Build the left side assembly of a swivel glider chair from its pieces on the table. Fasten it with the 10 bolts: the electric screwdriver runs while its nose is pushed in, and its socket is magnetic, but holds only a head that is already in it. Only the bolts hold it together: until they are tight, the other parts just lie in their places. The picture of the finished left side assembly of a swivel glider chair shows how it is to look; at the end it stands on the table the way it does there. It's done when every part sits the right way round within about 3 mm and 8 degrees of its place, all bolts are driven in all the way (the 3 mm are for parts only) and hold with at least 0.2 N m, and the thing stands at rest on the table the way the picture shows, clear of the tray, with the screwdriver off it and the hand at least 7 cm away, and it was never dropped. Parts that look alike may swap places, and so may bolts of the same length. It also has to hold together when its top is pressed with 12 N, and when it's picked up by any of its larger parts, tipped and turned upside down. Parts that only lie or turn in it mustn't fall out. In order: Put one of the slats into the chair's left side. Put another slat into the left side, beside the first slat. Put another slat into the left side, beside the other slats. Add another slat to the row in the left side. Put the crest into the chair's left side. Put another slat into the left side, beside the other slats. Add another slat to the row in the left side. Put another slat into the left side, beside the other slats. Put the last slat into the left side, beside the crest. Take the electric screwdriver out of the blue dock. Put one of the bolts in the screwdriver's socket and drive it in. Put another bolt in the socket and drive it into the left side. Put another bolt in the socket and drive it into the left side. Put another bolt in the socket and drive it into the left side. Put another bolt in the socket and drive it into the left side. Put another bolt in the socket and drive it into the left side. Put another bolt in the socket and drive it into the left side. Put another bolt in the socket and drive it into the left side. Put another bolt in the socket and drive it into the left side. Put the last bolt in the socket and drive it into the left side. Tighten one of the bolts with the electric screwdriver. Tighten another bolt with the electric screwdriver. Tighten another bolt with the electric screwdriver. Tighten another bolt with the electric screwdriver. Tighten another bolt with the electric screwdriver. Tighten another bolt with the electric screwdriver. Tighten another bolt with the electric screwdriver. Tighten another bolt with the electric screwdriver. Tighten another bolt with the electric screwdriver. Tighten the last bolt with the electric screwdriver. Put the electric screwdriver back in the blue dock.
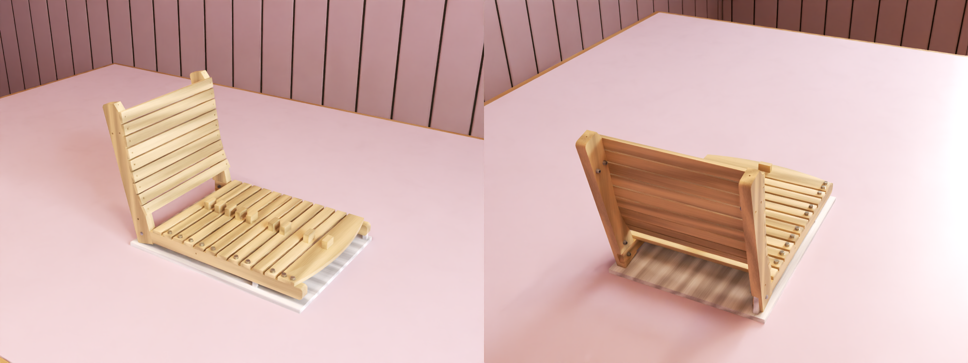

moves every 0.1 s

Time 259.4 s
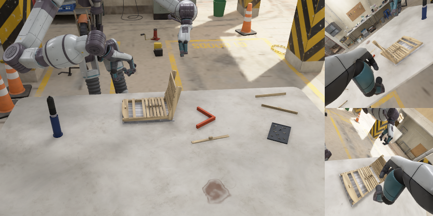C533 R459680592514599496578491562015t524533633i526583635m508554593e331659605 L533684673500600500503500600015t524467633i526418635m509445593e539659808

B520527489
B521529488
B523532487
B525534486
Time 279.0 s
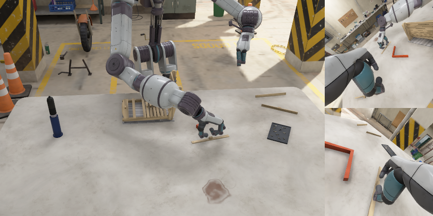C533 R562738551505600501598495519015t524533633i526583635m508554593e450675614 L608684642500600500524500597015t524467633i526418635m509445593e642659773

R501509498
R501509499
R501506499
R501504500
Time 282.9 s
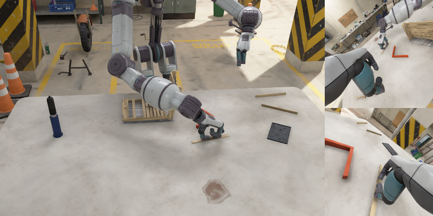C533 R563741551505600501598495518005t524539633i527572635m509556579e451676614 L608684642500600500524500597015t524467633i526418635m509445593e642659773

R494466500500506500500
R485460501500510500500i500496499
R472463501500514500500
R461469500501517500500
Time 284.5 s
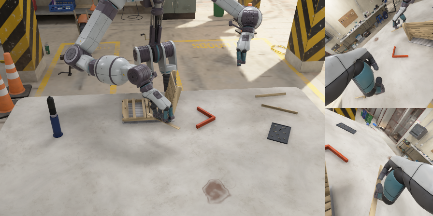C533 R501719557504600497571495429005t524539633i527573636m509556579e388676644 L608684642500600500524500597015t524467633i526418635m509445593e642659774

R470503529500518501500
R473501532500518501500
R477501536501518501500
R479500539501518501500
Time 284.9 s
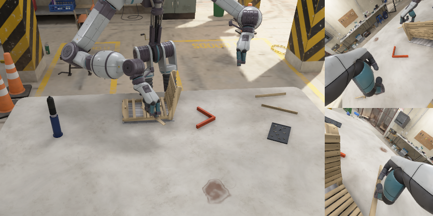C533 R490719569504600496552495414005t524539633i527573636m509556579e381679662 L608684642500600500524500597015t524467633i526418635m509445593e642659774

R481501543501518501500
R481502545500518502500
R482504546500518502500
R482506547501517501500
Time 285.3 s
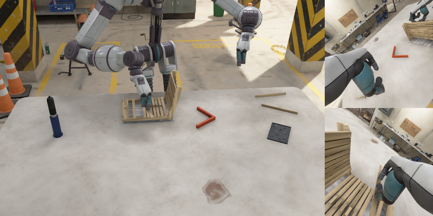C533 R481719590503600496523495403005t524539633i527573636m509556579e379684684 L608684642500600500524500597015t524467633i526418635m509445593e642659773

R483509547501515501500
R485511544501513501500e502503552
R488515534501510501500
R492521523500506501500
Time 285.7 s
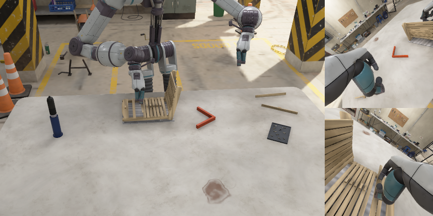C533 R474722606503600496505496400005t524539633i527573636m509555579e380685707 L608684642500600500524500597015t524467633i526418635m509445593e642659773

R496522512500503501500
R498518504e502500507
R500512500501500501500
R500508500
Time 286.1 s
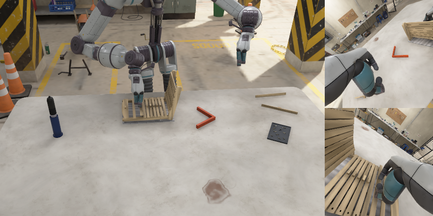C533 R473731610502600496501496400005t524539633i527573636m509555579e381685712 L608684642500600500524500597015t524467633i526418635m509445593e642659773

R500504500t501504499
R499502500
R499502500
hold
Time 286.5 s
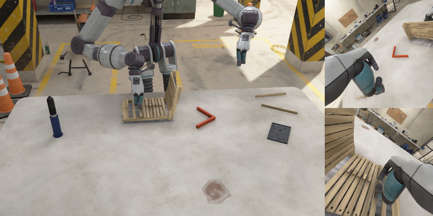C533 R472732611501600496501496400005t524539633i527573636m509555579e381685712 L608684642500600500524500597015t524467633i526418635m509445593e642659773

hold
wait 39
R500501500
R500503500
R500503500
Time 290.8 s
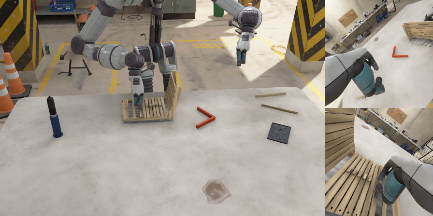C533 R472733610501600496501496400005t524539633i527573636m509555579e381685712 L608684642500600500524500597015t524467633i526418635m509445593e642659773

R499502500
R500501500
R500501500
R501501499
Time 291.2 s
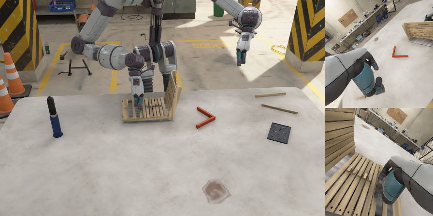C533 R472734610501600496501496400005t524539633i527573636m509555579e381685713 L608684642500600500524500597015t524467633i526418635m509445593e642659773

hold
R500501500
R500502500i501496498
hold
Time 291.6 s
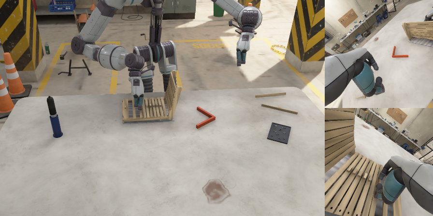C533 R472734610501600496501496400005t524539633i527572635m509555579e381685713 L608684642500600500524500597015t524467633i526418635m509445593e642659773

hold
R500501500500499500500
hold
hold
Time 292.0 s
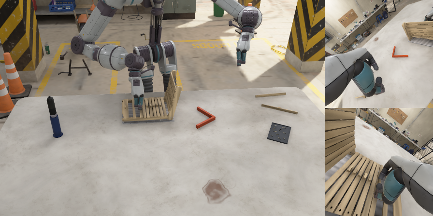C533 R472734610501600496502496400005t524539633i527572635m509555579e381685712 L608684642500600500524500597015t524467633i526418635m509445593e642659773

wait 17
R500500500t501504498
hold
R499500501
hold
R499501501
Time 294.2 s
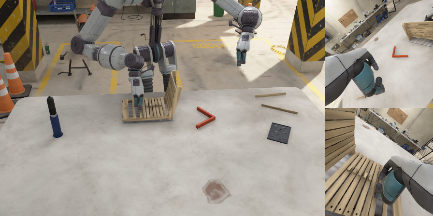C533 R472734611501600496502496400005t525539633i527572635m509555579e381685713 L608684642500600500524500597015t524467633i526418635m509445593e642659773

R500502501
R500502500
R500502500
hold
R500502500
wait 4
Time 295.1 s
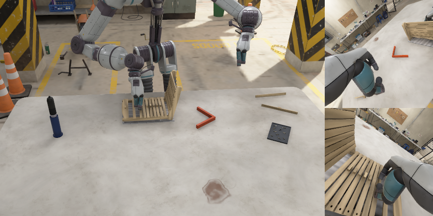C533 R472735611502600496502496400005t524539633i527572635m509555579e381685713 L608684642500600500524500597015t524467633i526418635m509445593e642659773

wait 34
R500501501t500502500i500498500
Rt500499500i500499500
Ri500501500
hold
Rt500499500i500501500
Rt500498500i500502500
Rt500497500i499503500
R500501500i500502500
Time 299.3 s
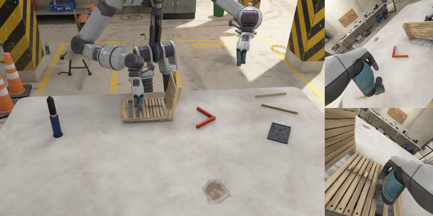C533 R472735611501600496502496400010t524535632i527575635m509555579e381685713 L608684642500600500524500597015t524467633i526418635m509445593e642659773

R500500500t500495500i499505500m500500501
R500499499t500493501i499510500m500499506
R500498500m500500507
R500497500t500499501i499503501m500500507
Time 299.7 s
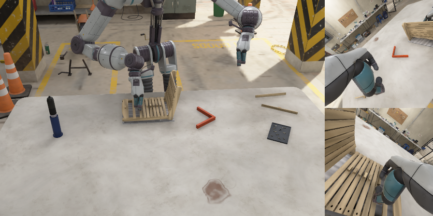C533 R472734611501600496502496400020t524529633i526584635m509555585e381685713 L608684642500600500524500597015t524467633i526418635m509445593e642659773

R500497500t500503500m500500507
R500497500t500504500i500498500m500499506
R500496500t500503500
R500495501t500502500m500500502
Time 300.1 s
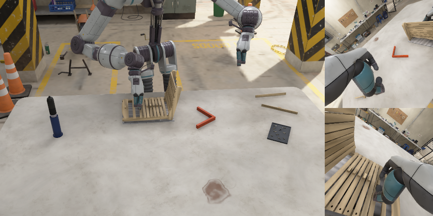C533 R472732611501600496502496400015t524533633i526583635m508554592e381685713 L608684642500600500524500597015t524467633i526418635m509445593e642659773

R500495501
hold
hold
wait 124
R500499500 L501501500t500502500i499498500
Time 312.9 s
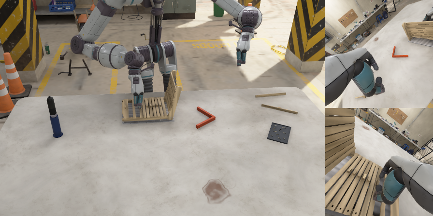C533 R472731611501600496502496400014t524534633i526583635m509554593e380685713 L608684642500600500524500597015t524467633i526418635m509445593e642659773

R499490500e497498496 L509505503500501500500
R498479498 L518511507500503500500
R494470489 L528517511499508500500i500499500
R490467479e490495474 L535522513499513500500
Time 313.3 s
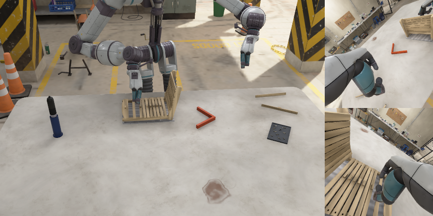C533 R470722608502600496502496400014t524534633i526583635m508554593e379684709 L617690646500600499533501594018t524468633i525415635m509445593e643655779

R486467469 L538523513499516501500
R483469464 L537521511500517501500e505487508
R480473462 L534521511500518501500
R478475462 L532521511500518501500
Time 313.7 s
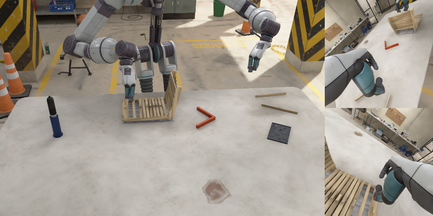C533 R462709593502600496502496400014t524534633i526583635m508554593e374680695 L633699651498600499556502583018t524468633i525415635m509445593e646648783

R476478461e487486471 L531520510499517500500
R475480460 L530518508499517500500
R472481462 L529519508500518500500
R470480464 L529522509501518500500
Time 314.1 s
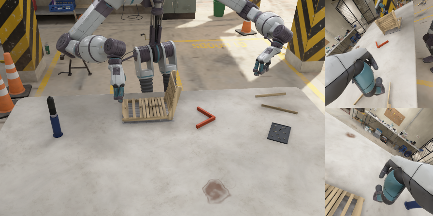C533 R451700576501600497502497400014t524534633i526583635m508554593e368674683 L646708655497600497576504565018t524468633i525415635m509445593e646649779

R467477468e484480485 L529524509501518500500
R464474472 L528526508500518500500
R461474478 L527530509501518500500
R457476485 L527534510501517500500
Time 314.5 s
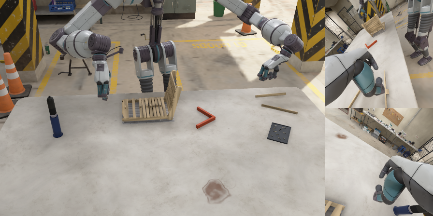C533 R434689565502600497502497400014t524534633i526583635m509554593e361665679 L658720658495600498591505542018t524468633i525415635m509445593e646654770

R456477492 L523536508501516500500
R455479497 L516536506501513500500
R454479502 L509532503501509499500
R454478505 L504526501501505498500
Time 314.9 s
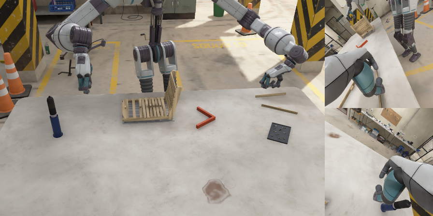C533 R417681564502600496502496400014t524534633i526583635m509554593e356660686 L664733661493600498596507527018t524469633i525415635m509445593e645659760

R453479509 L501520500
R453481511 L499515500
R457482512 L500508500
R461483512e496495520
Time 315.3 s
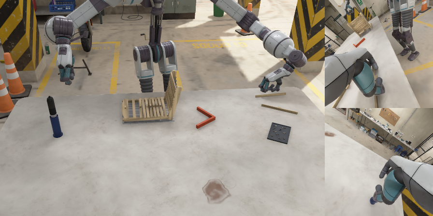C533 R395671569502600496502496400014t524534633i526583635m509554593e354658696 L664740661495600499597505526018t524469633i525415635m509445593e644661757

R466485510
R469489508
R476497506 L499502500
R485502504
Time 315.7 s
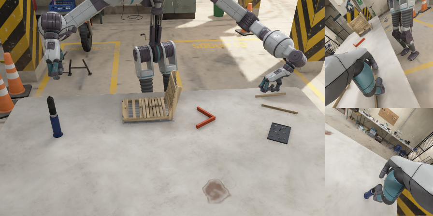C533 R383668573502600496502496400014t524534633i526583635m509554593e353657703 L664740661495600499597505526018t524469633i525415635m509445593e643661757

R493503502
hold
hold
hold
R500501500499500500500
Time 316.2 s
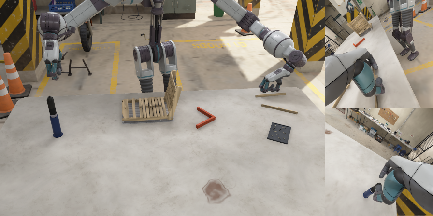C533 R382668573501600497502496400014t524534633i526583635m509554593e353657704 L664740660495600499597505526018t524469633i525415635m509445593e643661757

hold
R500500500
hold
hold
hold
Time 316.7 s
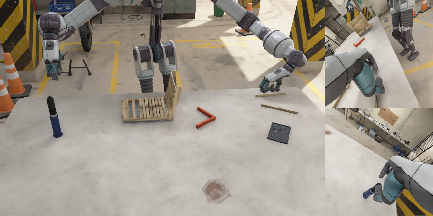C533 R382669573502600496502496400014t524534633i526583635m508554593e354657704 L664740660495600499597505526018t524469633i525415635m509445593e643661757

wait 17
L501502500
L502505500
L502507500
L502506500
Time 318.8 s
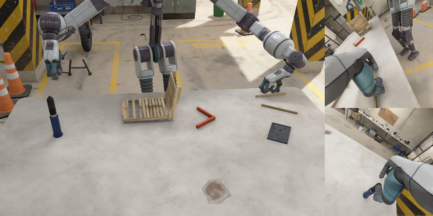C533 R382669573501600496502496400014t524534633i526583635m509554593e354657704 L665742661495600499596505526018t524469633i525415635m509445593e643662756

L502503497
L501501493
L501500491
L502500492
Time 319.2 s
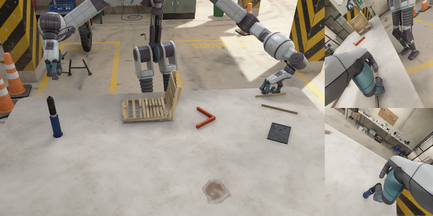C533 R382669573501600496502496400014t524534633i526583635m509554593e354657704 L665742658495600499597505526018t524469633i525415635m509445593e643663753

L503499493
L502499494
L501498495
L501497496
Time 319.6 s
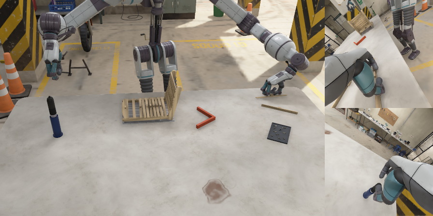C533 R382669573501600496502496400014t524534633i526583635m509554593e354657704 L666742656495600499597505526018t524469633i525415635m509445593e643663750

L501496495
L500497495
L500496494
L501495493
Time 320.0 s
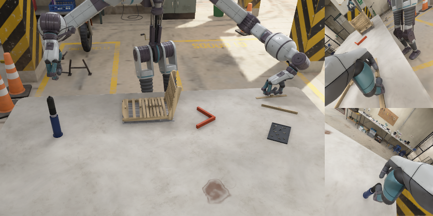C533 R382669573501600496502496400014t524534633i526583635m508554593e354657704 L667741654495600499597505526018t524469633i525415635m509445593e643663749

L501494493
L500495494
L500496496
hold
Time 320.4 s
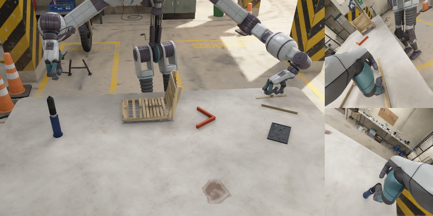C533 R382669573501600496502496400014t524534633i526583635m508554593e354657704 L667738651495600499597505526018t524469633i525415635m509445593e643662747

hold
hold
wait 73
L499502501t500498500i500502500
L499506502501500500500m500500499
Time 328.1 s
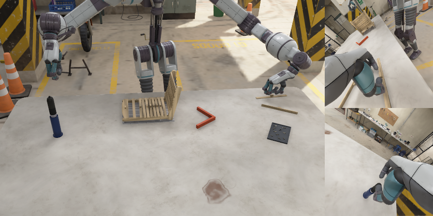C533 R382669573502600496502496400014t524534633i526583635m509554593e354657704 L667739651495600499597505526016t524468633i525416635m509445593e643662747

L499508503t500496499i500504499m500500496
L500507501t501495498i501505498
L500506500t501495499m500500496
L500504500t500502501i500498501m500500503
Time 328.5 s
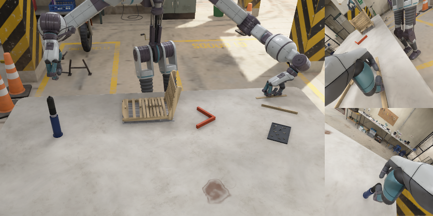C533 R382669573501600496502496400014t524534633i526583635m508554593e354657704 L666742651495600500596505526009t525463632i526421633m509445588e643663746

L500503500
hold
hold
Lt500498501i500502501
Lt499496501i500505501
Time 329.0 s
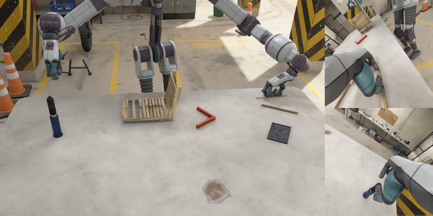C533 R382669573502600496502496400014t524534633i526583635m508554593e354657704 L666742651495600500597505526013t525465633i526418635m509445592e642664746

Li500505500
Lt500497500i501506500
Li501505500
Lt500498500i500505500
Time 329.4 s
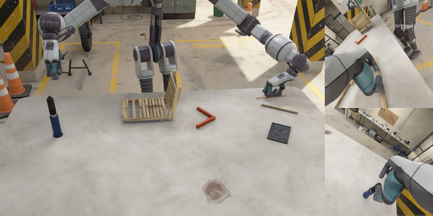C533 R382669573502600496502496400014t524534633i526583635m508554593e354657704 L666742651495600500597505526006t524461633i527425636m509445592e642664746

Lt500498500i500500499
Lt500500499i500502499
Lt501498498i501504498m500500498
Lt501497498i501506497m500501496
Li501505498
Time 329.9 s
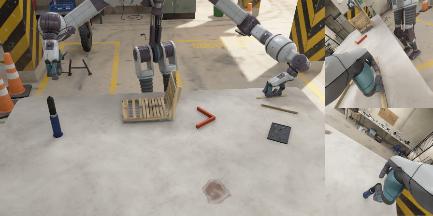C533 R382669573501600496502496400014t524534633i526583635m509554593e354657704 L666742652495600500597505526004t524461632i527427635m509446590e642664746

Lt500495499i501505499m500500496
Lm500500496
Li501505498m500500496
Lm500500496
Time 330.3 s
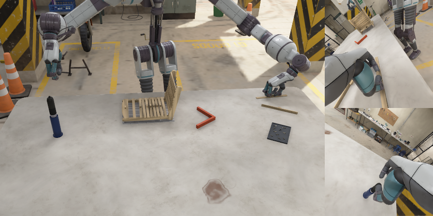C533 R382669573502600496502496400014t524534633i526583635m509554593e354657704 L666742651495600500597505526004t524461633i527427635m509446585e642664746

Lm500500496
Lm500500496
Lm500499497
Lm500499498
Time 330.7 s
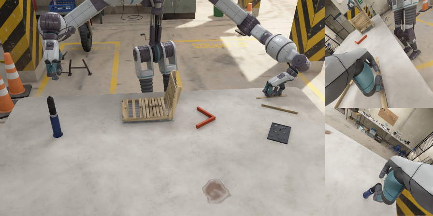C533 R382669573502600496502496400014t524534633i526583635m509554593e354657704 L666742651495600500597505526004t524461633i527427635m509445580e642664746

Lm500499498
Lm500499499
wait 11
Lt501495498
hold
L501494500
L502484499t500496499
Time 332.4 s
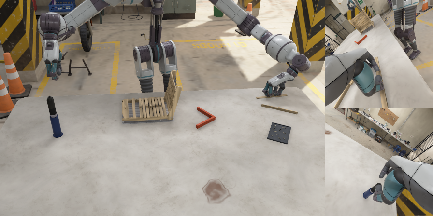C533 R382669573501600496502496400014t524534633i526583635m509554593e354657704 L666741651495600500597505526004t524461633i527427635m509444579e643663746

L501470499500498500500
L497460499500496501500i500504498
L491453499500494501500
L485451499500493500500e510485523
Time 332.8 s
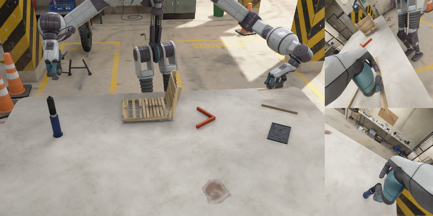C533 R382669573502600496502496400014t524534633i526583635m509554593e354657704 L665725651495600500595505531005t524461633i527427635m509444579e646659752

L479451497500493500500
L475453495500493501500
L472455494499493502500
L469461494500492501500
